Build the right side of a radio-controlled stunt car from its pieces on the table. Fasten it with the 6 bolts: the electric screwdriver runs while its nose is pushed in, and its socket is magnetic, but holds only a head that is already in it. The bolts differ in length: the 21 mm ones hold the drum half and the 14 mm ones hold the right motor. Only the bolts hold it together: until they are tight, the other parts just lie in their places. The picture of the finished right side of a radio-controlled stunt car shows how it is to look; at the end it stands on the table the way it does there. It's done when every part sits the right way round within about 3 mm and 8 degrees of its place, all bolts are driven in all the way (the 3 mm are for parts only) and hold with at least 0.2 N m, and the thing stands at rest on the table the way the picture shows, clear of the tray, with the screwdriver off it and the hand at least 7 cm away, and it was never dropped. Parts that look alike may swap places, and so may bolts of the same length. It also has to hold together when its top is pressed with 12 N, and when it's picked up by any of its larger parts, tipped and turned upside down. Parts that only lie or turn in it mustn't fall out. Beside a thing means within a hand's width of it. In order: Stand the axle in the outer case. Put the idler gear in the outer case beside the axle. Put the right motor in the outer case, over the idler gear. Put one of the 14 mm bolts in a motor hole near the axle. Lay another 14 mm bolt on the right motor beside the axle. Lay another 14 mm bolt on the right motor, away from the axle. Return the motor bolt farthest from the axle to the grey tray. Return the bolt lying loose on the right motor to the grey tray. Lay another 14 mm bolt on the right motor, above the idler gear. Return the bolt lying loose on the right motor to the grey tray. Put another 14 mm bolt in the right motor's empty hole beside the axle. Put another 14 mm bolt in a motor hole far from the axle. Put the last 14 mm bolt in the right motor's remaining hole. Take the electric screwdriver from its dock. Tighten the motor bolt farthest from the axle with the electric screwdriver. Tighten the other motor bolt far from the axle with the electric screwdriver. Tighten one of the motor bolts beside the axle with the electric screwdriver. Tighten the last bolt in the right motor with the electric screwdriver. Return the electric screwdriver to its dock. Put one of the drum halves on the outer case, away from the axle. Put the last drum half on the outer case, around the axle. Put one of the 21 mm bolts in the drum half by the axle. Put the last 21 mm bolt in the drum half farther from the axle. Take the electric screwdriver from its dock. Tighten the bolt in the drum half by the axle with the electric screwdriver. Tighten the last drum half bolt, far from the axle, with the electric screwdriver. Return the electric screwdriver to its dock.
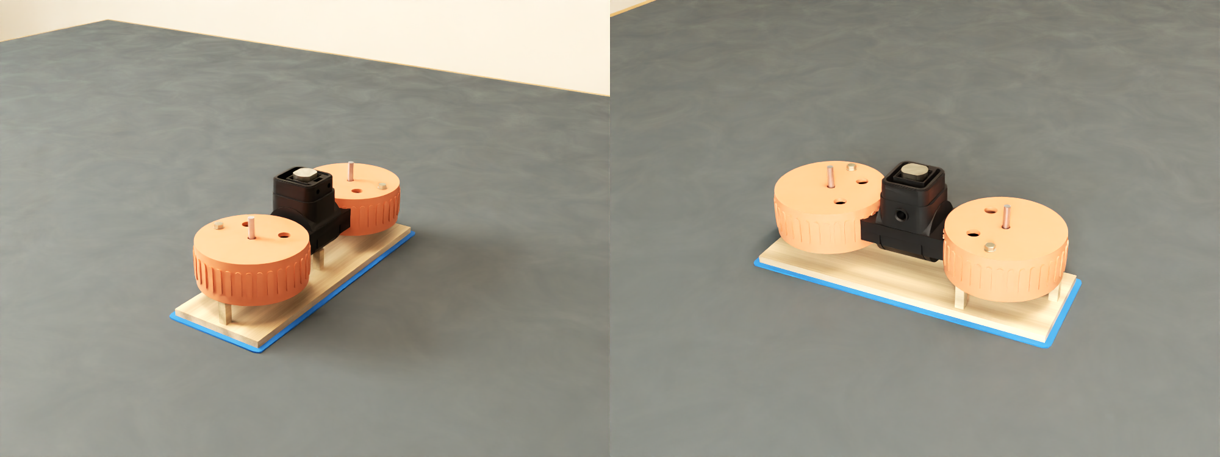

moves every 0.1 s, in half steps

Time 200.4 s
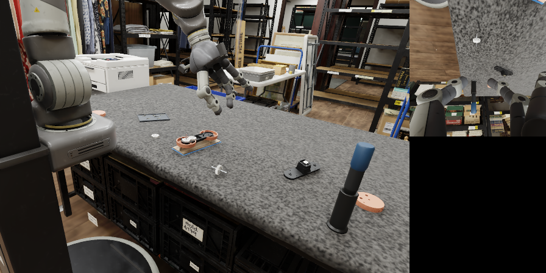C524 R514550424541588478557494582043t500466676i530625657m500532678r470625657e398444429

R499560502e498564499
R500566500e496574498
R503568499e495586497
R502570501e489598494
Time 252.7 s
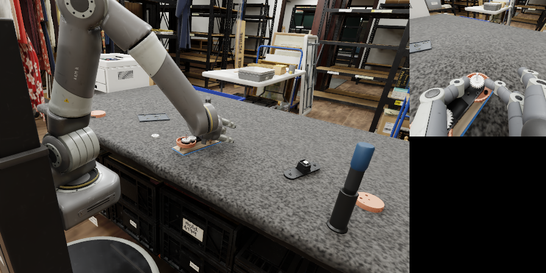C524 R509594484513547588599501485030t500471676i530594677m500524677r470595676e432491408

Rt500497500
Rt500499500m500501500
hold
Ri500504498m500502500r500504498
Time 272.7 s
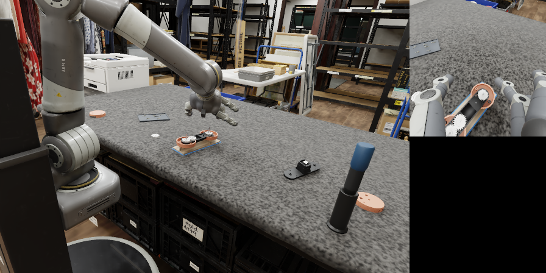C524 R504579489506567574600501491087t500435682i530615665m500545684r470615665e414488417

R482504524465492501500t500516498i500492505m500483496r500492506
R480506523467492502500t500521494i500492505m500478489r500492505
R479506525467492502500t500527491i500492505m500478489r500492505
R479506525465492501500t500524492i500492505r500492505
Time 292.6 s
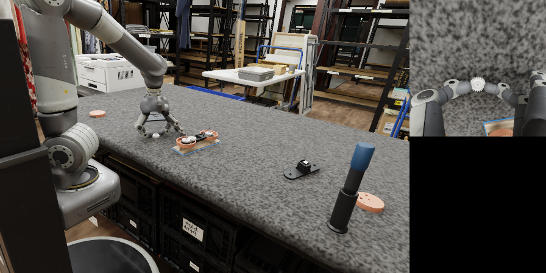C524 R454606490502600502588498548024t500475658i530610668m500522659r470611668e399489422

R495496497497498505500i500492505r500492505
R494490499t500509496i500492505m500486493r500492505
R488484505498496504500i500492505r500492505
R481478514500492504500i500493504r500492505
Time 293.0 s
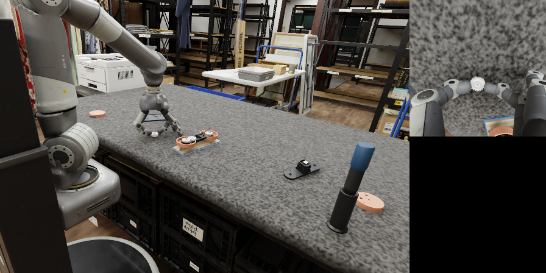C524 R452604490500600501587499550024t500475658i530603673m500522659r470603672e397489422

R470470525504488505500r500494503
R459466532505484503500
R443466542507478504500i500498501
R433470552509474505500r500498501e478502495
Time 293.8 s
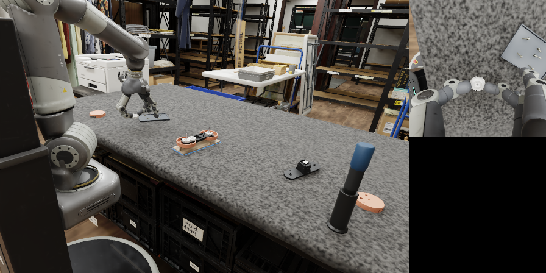C524 R426592511491599511565498576024t500475658i530597676m500522659r470594677e393489420

R422492562510468510500i500498501
R422496562509468512500m500487494
R426498560512470516500
R428498556515472518500t500508496
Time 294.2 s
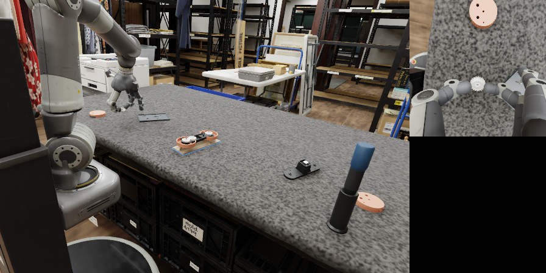C524 R409590524480597514545496589024t500475658i530595676m500522659r470595676e408488424

R434504550518472526500e575508525
R438510546521472532500
R446514544524474540500
R450516541525476546500e611532543
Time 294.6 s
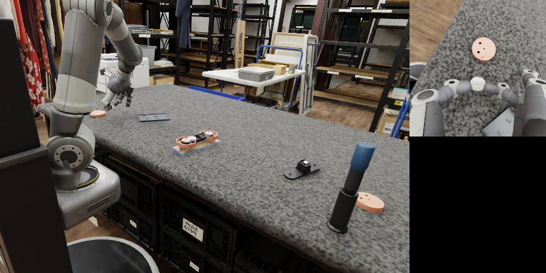C524 R394592535455587520526491596024t500475658i530595677m500522659r470595676e427492431

R461520538523478545500e613544548
R468522533519480540500e603552554
R477522526514484533500
R482518520509488525500
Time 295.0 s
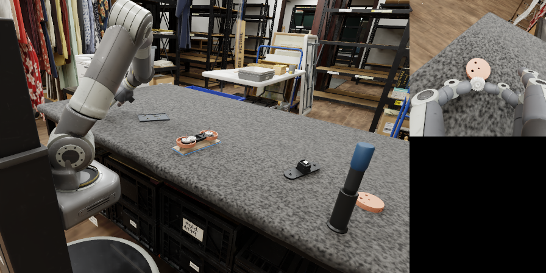C524 R385596542429567522514484598024t500475658i530595677m500522659r470595676e449502442

R491512513507494517500
R495510504504498509500
R498506499
hold
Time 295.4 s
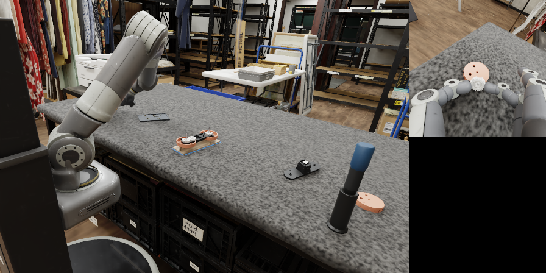C524 R384598544423560521512482598024t500475658i530595677m500522659r470595676e456508446

hold
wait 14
R500502500
R499506502
R499514502
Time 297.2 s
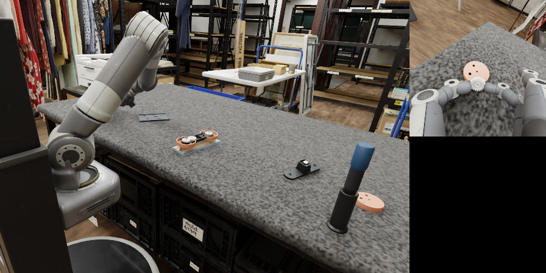C524 R384598544423560521512482597024t500475658i530595677m500522659r470595676e457508446

R500518500
R500518500
R497514501
R497512501
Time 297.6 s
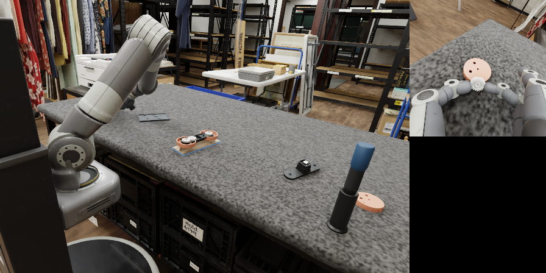C524 R383602544423560521512482598024t500475658i530595677m500522659r470595676e458510448

R497508501
R497504501
R497504501
hold
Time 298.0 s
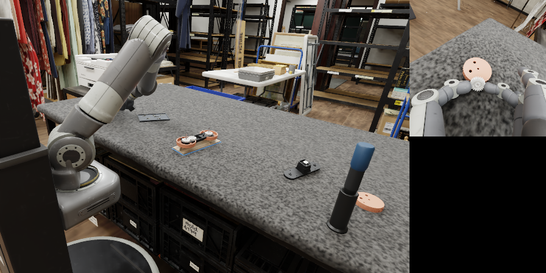C524 R383603544423560522513481597024t500475658i530595677m500522659r470595676e459510448

R497502501497498501500
hold
hold
Rt500509495
Rt500505497m500492497
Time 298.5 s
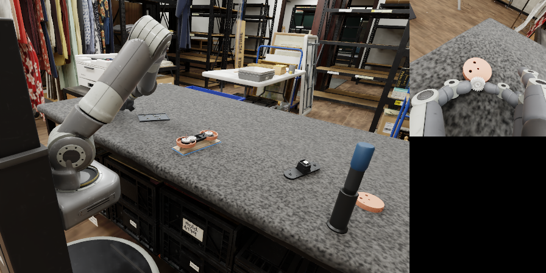C524 R383603544423560522512481597024t500475658i530595677m500522659r470595676e458510448

Rt500501500m500499500
Rt500499500m500501500
Rt500497500m500503500
Rt500495500m500504500
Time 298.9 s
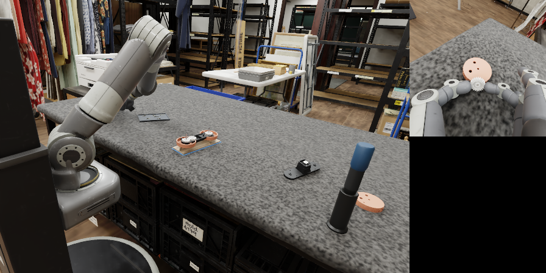C524 R383603544423560522512481597025t500475658i530595677m500523660r470595676e458510448

hold
hold
hold
Rt500497500i500508496m500503500r500506497
Ri500517491r500521488
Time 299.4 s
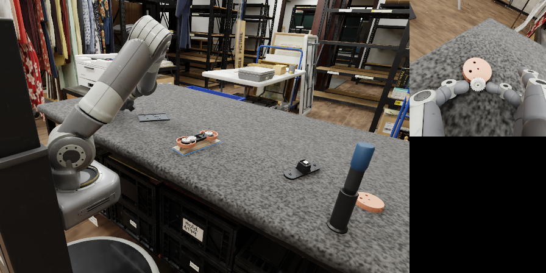C524 R383603544423560522512481597033t500470658i530596676m500527660r470596675e458510448

Ri500517490r500519489
Rt500499500i500515490r500523484
Ri500512491r500513490
Ri500511491
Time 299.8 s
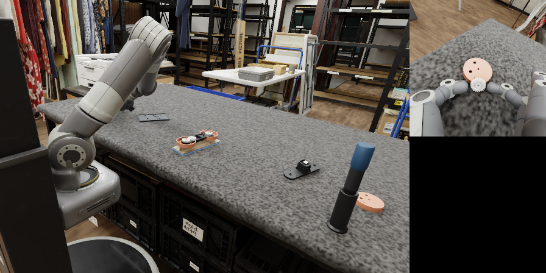C524 R383603544423560521512482598037t500468658i530617664m500529660r470623659e459511449

hold
Ri500504496
hold
hold
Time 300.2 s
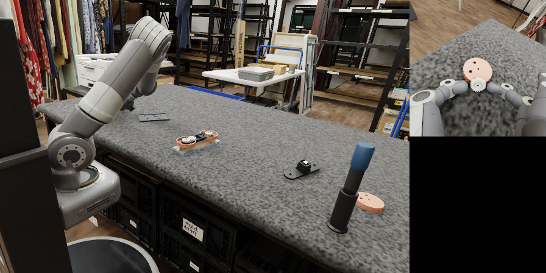C524 R383603544423560521512482598038t500468658i530624657m500529660r470624657e459511449

R502498501
R502492501
R503486499
R503478499
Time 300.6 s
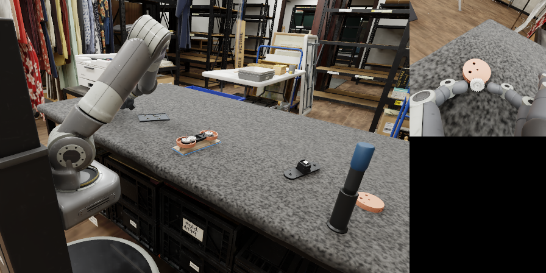C524 R383601545423560521512482598038t500468658i530624657m500529660r470624657e458510448

R503474499
R504472497
R504478497
R503486499
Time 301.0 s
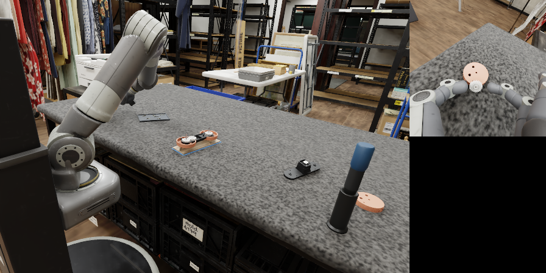C524 R384596544423560521512482598038t500468658i530624657m500529660r470624657e456507445

R500494500
hold
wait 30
Rt500496504m500504504
Rt500484514m500520515
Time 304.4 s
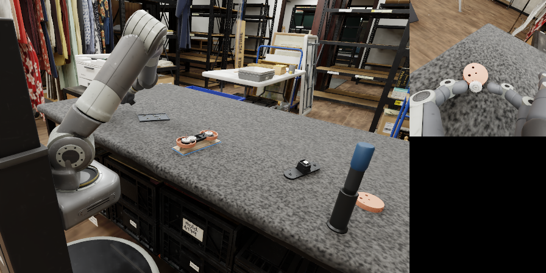C524 R384596544423560521512482598039t500467659i530624657m500530661r470624657e456507445

Rt500462520m500542519
Rt500448513m500552512
Rt500457504m500535504
Rm500520498
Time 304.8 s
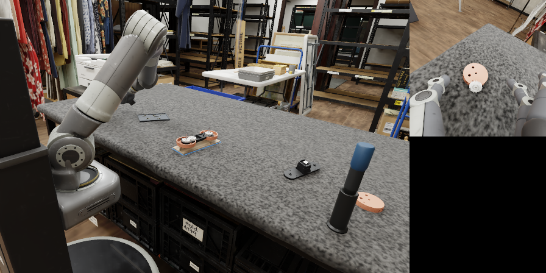C524 R384596544423560521512482598141t500418678i530624657m500583679r470624657e456507445

Rt500489498
Rm500504499
hold
Rt500501500m500499500
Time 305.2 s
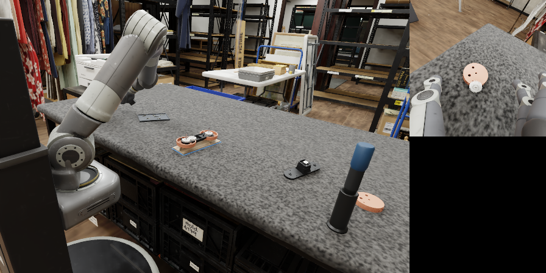C524 R384596544423560521512482598152t500407676i530624657m500591678r470624657e456507445

R500498500499502493500t500504501i500499501m500493502r500499501
R498498499497504485500t500509503i500496504m500484505r500494505
R496498500493506476500t500517506i500494505m500471507r500493506
R496498503491508466500t500520505i500492506m500468505r500492506
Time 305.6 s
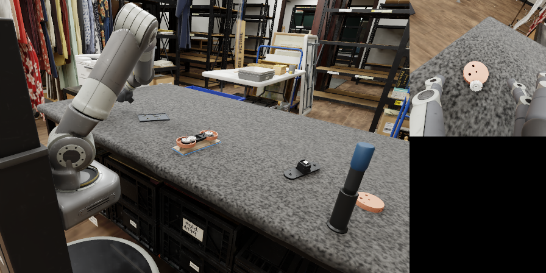C524 R384596544430569521513483598135t500416679i530621660m500574683r470620661e447502444

R493494501489510453500t500523505i500492506m500465502r500492506
R491492500487512445500t500517502i500492506m500476499r500492506e398464490
R490492501487512445500t500515499i500492505m500483497r500492505e428482502
R492494502486512447500t500491494i500511491m500509493r500512490e455496519
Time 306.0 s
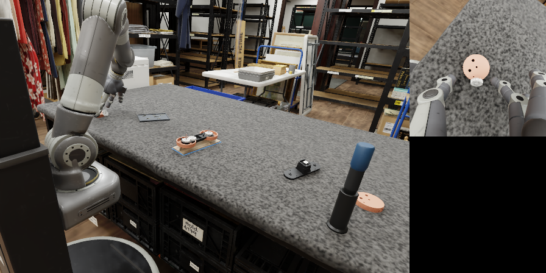C524 R383595544462591517515488598077t500438683i530611667m500539684r470610668e428495443

R492496502488510448500t500507493i500513490m500512494r500514489e472506535
R492496502488508448500i500510492e479514550
R492498502487508449500t500500496i500505496m500495499r500505496e482524566
R491498504487508449500t500503498m500495500e479532580
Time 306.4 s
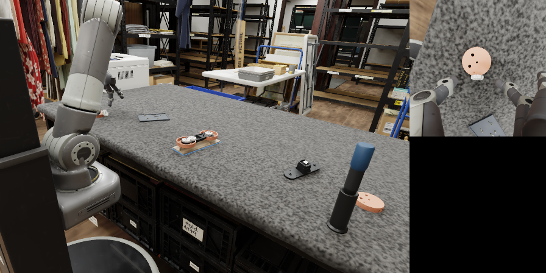C524 R382594544499600509518491598083t500442677i530623658m500549678r470624657e423498453

R493500505485508448500t500510499m500493500e472542589
R491500504486508451500m500490500
R492504502486506456500t500511500m500493500
R494502499489502466500t500512500m500495500
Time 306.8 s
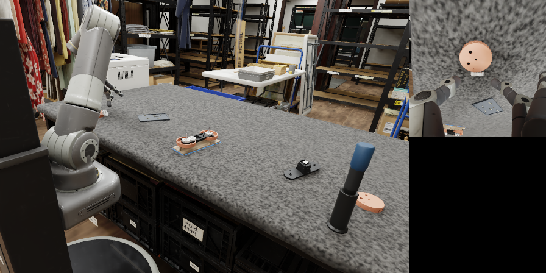C524 R381594545533594498522495597064t500451676i530625656m500538678r470625657e414505469

R497504501494502478500t500512500m500495500
R500502500496502486500t500511500m500495500
Rt500505499i500498502m500490498r500498502
Rt500513497i500493506m500477494r500495505
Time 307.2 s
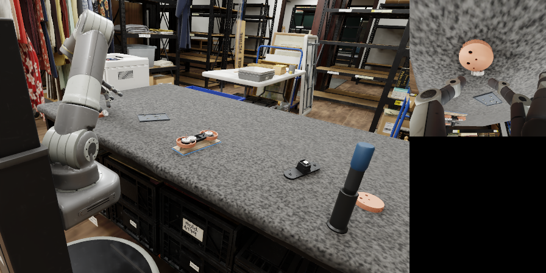C524 R381594545543590494523496597046t500463676i530625657m500532678r470625657e409508473

Rt500519495i500493506m500471490r500493506
Rt500501501i500502498m500508502r500501498
Rt500494502m500518505r500504496
hold
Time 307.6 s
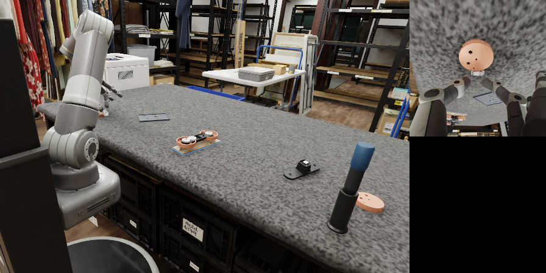C524 R381594545544590494523496597032t500470675i530623658m500525677r470622659e408508473

hold
hold
R500504500
R500510500
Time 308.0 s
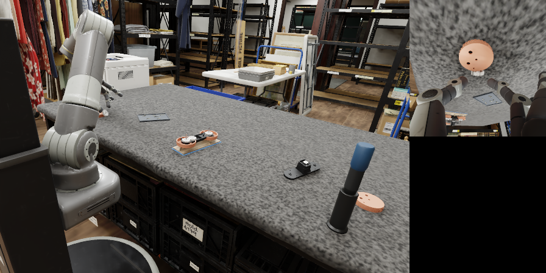C524 R381594545544590494522496597043t500466676i530625657m500532678r470624657e409508473

R500518500e510506508
R501524498
R503524499
R501518498
